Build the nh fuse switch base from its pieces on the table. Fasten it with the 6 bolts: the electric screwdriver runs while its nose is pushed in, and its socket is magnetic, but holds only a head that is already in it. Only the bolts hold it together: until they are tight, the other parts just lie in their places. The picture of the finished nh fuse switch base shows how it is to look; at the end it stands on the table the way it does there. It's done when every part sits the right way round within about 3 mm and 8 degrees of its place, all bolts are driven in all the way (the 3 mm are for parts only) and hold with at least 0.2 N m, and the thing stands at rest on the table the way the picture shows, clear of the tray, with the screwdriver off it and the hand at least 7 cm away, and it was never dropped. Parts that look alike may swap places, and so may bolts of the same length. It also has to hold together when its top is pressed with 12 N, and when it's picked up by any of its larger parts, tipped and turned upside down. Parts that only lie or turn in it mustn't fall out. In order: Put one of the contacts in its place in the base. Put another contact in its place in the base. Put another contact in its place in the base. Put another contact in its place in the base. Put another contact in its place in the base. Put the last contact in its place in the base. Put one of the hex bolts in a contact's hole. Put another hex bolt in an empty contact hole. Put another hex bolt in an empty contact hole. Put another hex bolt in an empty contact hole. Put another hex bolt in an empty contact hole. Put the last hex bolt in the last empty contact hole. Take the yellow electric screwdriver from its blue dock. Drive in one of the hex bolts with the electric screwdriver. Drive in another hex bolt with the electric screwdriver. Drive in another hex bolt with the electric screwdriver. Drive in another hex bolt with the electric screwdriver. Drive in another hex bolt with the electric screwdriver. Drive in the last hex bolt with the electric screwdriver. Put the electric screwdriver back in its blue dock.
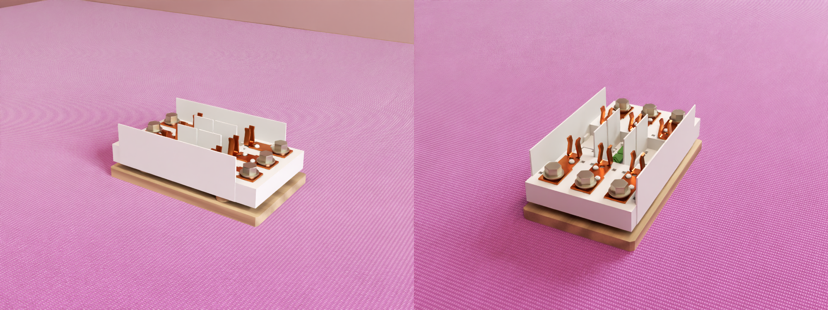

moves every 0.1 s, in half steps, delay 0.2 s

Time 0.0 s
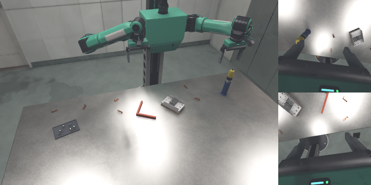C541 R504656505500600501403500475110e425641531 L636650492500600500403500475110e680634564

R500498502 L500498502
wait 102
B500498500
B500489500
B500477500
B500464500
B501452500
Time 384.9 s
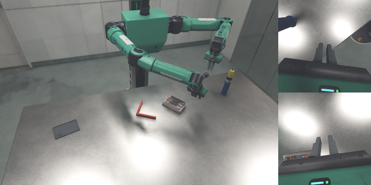C541 R603712484532588536578498437020e500651506 L638703548499600500423499564011e675649632

hold
hold
hold
hold
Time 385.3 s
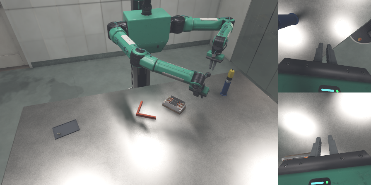C541 R604711484532587536578498437020e504651507 L639702549500600500423500564011e680649632

hold
hold
hold
hold
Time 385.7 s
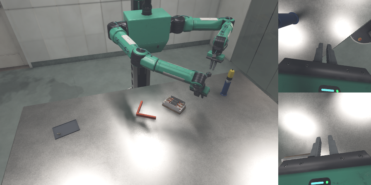C541 R605712485532588536578498437020e505651507 L640702549499600500423499564011e680649633

hold
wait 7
R492498501
R478498497500502504500
R458500491501504508500
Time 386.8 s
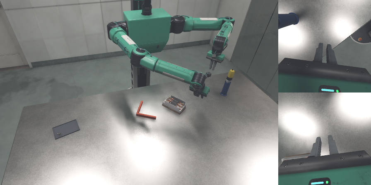C541 R605712485532587536578498437020e504651507 L640702549499600500423499564011e680649633

R431502485501506514500
R407504478501510520500
R394502473501512522500
R392504473503512522500
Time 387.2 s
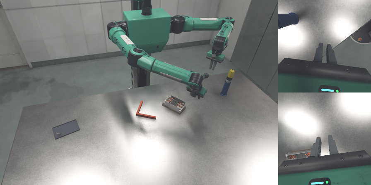C541 R597712483528589536576502435020e499650504 L640702549499600500423499564011e680649633

R395504475503510522500
R395504475501510522500
R395504475501510522500
R395504475501512522500
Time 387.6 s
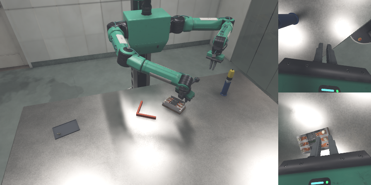C541 R576713477517592535569515429020e484645499 L640702549499600500423499564011e680649633

R398504473498512524500
R398504473498510524500
R396504473499510522500
R396502473499512522500
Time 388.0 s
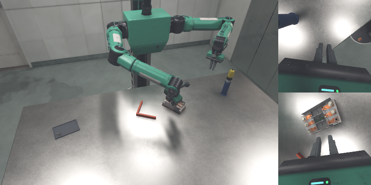C541 R552715471503594533558526423020e470641497 L640702549499600500423499564011e680649633

R393502475497512522500
R395504477497510522500
R397504475497510522500e466484502
R394504473496512524500
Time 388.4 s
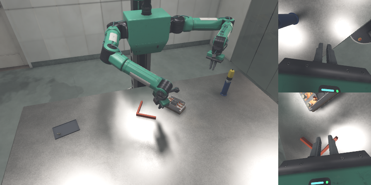C541 R530716465491594532547532418020e459638496 L640702549499600500423499564011e680649633

R394504473494512524500
R393506475495512522500
R395506475495510522500
R393506475495510522500
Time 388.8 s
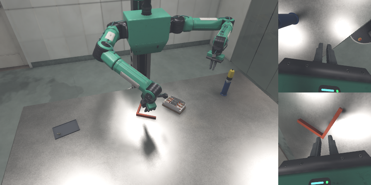C541 R509717459478593530534536413020e450635497 L640702549499600500423499564011e680649633

R395504475495510522500
R395504475493512522500
R397504475493510522500
R395504477493510522500
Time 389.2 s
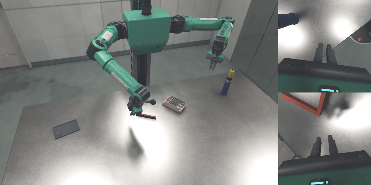C541 R489719455468590530523538410020e444634498 L640702549499600500423499564011e680649633

R397504477493510522500e470516504
R395504475491510521500
R395506475491510521500
R394504473491510521500
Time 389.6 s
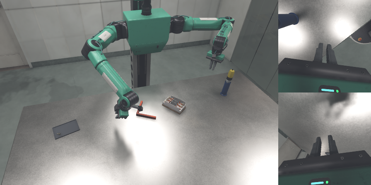C541 R466720449455585528509535407020e435635500 L640702549499600500423499564011e680649633

R396504473491510521500e474528504
R398504473491508521500
R397506475489508521500
R397506475489508521500e482528505
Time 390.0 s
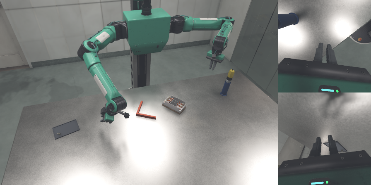C541 R444721443445579526496529404020e429639501 L640702549499600500423499564011e680649633

R397504475489508521500
R395506475489508521500
R397504475489506519500e488536503
R397504475487508519500 Le500504494
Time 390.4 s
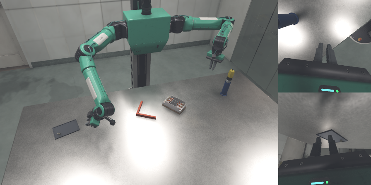C541 R425722438436573524488521403020e425643502 L640702549499600500423499564011e680649633

R397504475487508521500e496544502
R400502473487506521500 Le500492496
R403512478489504519500e508556501
R417506477489504517500
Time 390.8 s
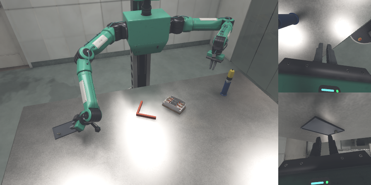C541 R404723432427565522480510403020e423649503 L640702549500600500423500564011e680650633

R445520490491502511500
R476518492494500506500
R492508499
hold
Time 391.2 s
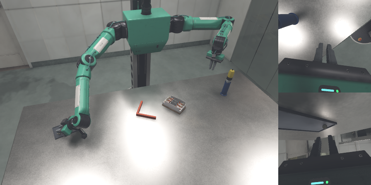C541 R387726428421558521476501403020e425658503 L640702549500600500423499564011e680649633

hold
hold
hold
hold
